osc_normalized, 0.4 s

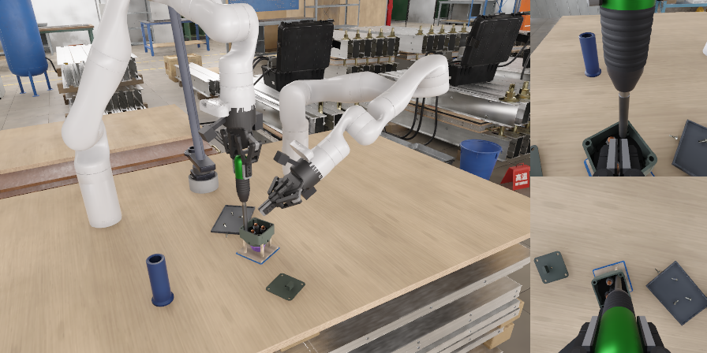R 416 -22 243, 0 0 -100, -98 -19 0, 32. L 426 37 125, -5 -84 -54, -100 7 -1, 2. Camera 1184 -330 605, -82 39 -43, 45 89 -3

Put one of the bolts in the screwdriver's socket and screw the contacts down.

[0.001, 0.000, -0.004, 0.000, 0.000, 0.000, 0.99, 0.000, 0.000, 0.000, 0.000, 0.000, 0.000, 0.85]
